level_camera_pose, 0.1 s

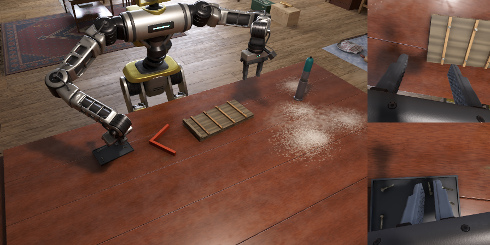R -291 839 875, -32 81 49, 72 -13 68, 15. L 297 681 1117, 0 100 0, -90 0 -43, 60. Base. Camera 880, 0 65 76, 100 1 0
R427710469468581549572487568015 L574670529500600500410500457060 B500500500

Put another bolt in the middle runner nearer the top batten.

R427711469468581549572487568015
